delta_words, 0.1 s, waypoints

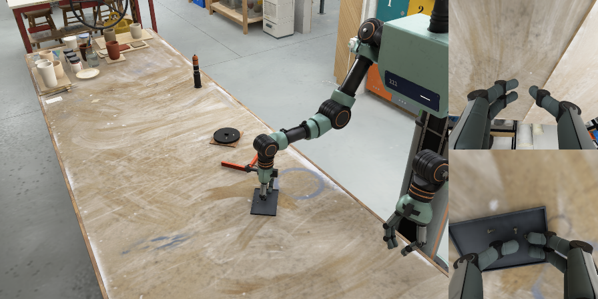R 98 1102 1267, 0 100 0, 30 0 95, 12, tips 0 -15 129, 12 14 130, -12 14 131. L 415 882 784, -27 93 -25, 61 -4 -79, 17, tips 0 18 146, 12 -16 146, -12 -16 146. Base. Camera 1108, -3 57 82, 100 6 0

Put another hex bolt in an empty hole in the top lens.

R left 2 down 1 near 3 tipaway 0t500500500i500500500m500501499 L right 0 tipaway 0 open 1t500500500i500501500m500500500 B500499500
